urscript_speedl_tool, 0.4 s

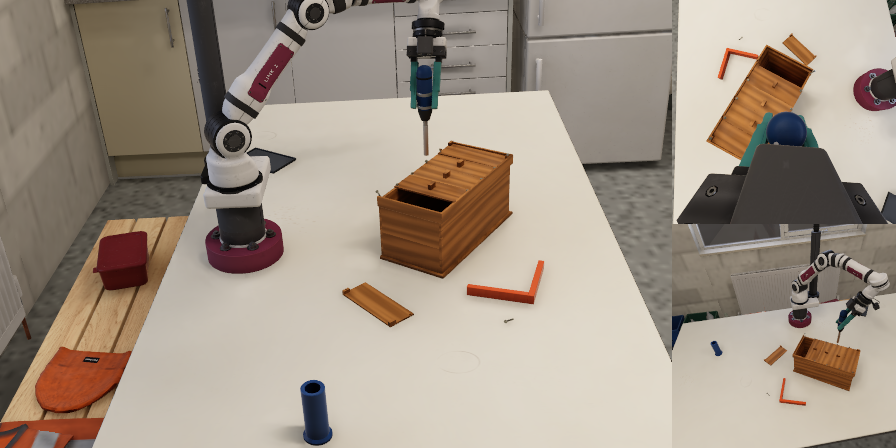R 137 680 1703, -11 87 -48, -97 0 23, 33. Camera 975, -4 49 87, 100 8 0

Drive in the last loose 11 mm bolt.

speedl(in_tool([-0.014, -0.003, 0.025, 0.00, 0.00, 0.00]), a=5)
rq_move(255)
